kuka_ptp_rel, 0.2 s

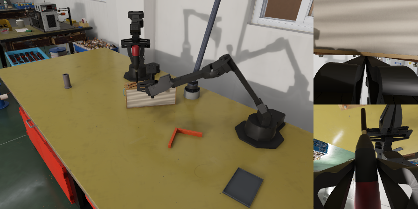R joints 52 -11 104 0 37 0, 341 -109 287, 47 60 -65, -79 62 0, 36. L joints 50 40 74 77 72 -109, 271 -75 135, -58 -75 -31, 79 -61 -1, 0. Camera 1002 781 664, -58 -64 -50, -74 67 1

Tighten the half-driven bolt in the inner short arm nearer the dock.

R: PTP_REL {A1 0.00, A2 -0.22, A3 1.11, A4 0.45, A5 -1.43, A6 -0.04}
R: GRIP(25.5)
